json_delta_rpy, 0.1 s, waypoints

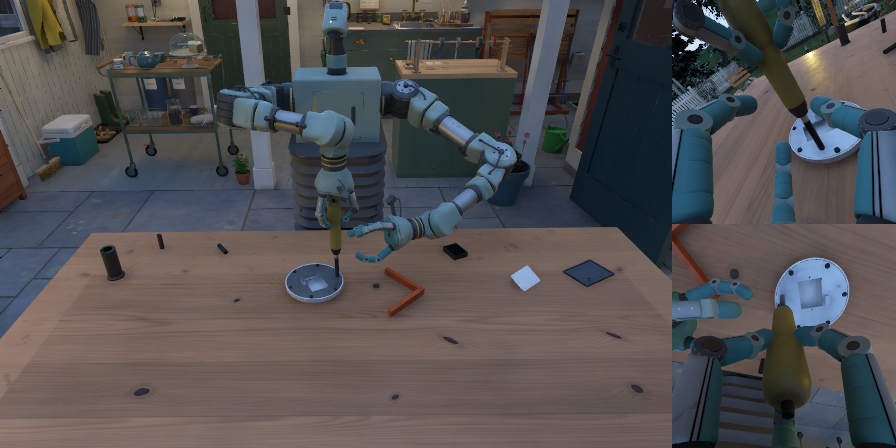R 535 -9 960, -1 0 -100, -26 -97 0, 22, tips 0 -19 145, 18 9 145, -15 9 145. L 526 50 894, 34 -94 0, -94 -34 0, 58, tips 0 37 147, 32 -19 147, -31 -19 146. Base. Camera 1535 0 1545, -86 -1 -51, 0 100 -1

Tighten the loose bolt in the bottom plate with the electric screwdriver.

{"right": {"position": {"x": -0.3, "y": 0.2, "z": 0.1}, "rotation": {"roll": 0.0, "pitch": 0.0, "yaw": 0.4}, "grip": 0.05, "thumb": {"thumb_x": 2.0, "thumb_y": 28.4, "thumb_z": -18.0}, "index": {"index_x": -32.1, "index_y": -23.9, "index_z": -28.0}, "middle": {"middle_x": 25.6, "middle_y": -16.1, "middle_z": -18.7}}, "left": {"position": {"x": -0.2, "y": 0.0, "z": 0.3}, "grip": 0.40, "thumb": {"thumb_x": 0.0, "thumb_y": 0.8, "thumb_z": 0.0}, "index": {"index_x": -0.6, "index_y": 0.2, "index_z": -0.5}, "middle": {"middle_x": -0.1, "middle_y": 0.4, "middle_z": -0.3}}, "base": {"forward": 0.0, "left": -0.4, "turn_left": 0.0}}
